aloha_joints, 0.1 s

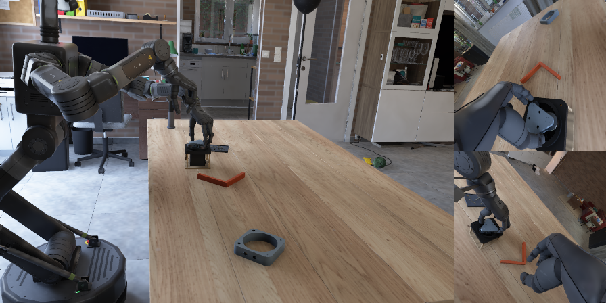R joints 76 64 -52 111 76 -79 22, 490 -284 272, 0 0 -100, 94 34 0, 11, tips 15 29 125, 15 66 125, 6 43 74, -10 40 66, -22 39 59. L joints 71 4 -66 65 60 -62 -1, 575 -102 109, 0 0 -100, -58 82 0, 66, tips 15 -6 124, 23 -87 125, 6 -87 125, -10 -40 66, -22 -39 59. Torso joints 265. Base. Camera 368 -1547 536, 21 93 -31, 98 -20 5
[1.243, 0.065, -1.147, 1.137, 1.048, -1.087, -0.017, 0.69, 0.015, -0.006, 0.124, 0.023, -0.087, 0.125, 0.006, -0.087, 0.125, -0.010, -0.040, 0.066, -0.022, -0.039, 0.059, 1.332, 1.120, -0.906, 1.932, 1.330, -1.384, 0.392, 0.11, 0.015, 0.029, 0.125, 0.015, 0.066, 0.125, 0.006, 0.043, 0.074, -0.010, 0.040, 0.066, -0.022, 0.039, 0.059, 0.265, 0.000, 0.000, 0.000]

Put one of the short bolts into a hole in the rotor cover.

[1.250, 0.064, -1.144, 1.137, 1.051, -1.095, -0.016, 0.69, 0.015, -0.007, 0.124, 0.023, -0.088, 0.125, 0.006, -0.087, 0.125, -0.010, -0.041, 0.065, -0.021, -0.039, 0.059, 1.332, 1.120, -0.906, 1.932, 1.330, -1.383, 0.392, 0.12, 0.015, 0.029, 0.125, 0.015, 0.066, 0.125, 0.006, 0.043, 0.075, -0.010, 0.040, 0.066, -0.021, 0.039, 0.059, 0.265, 0.000, 0.000, 0.000]
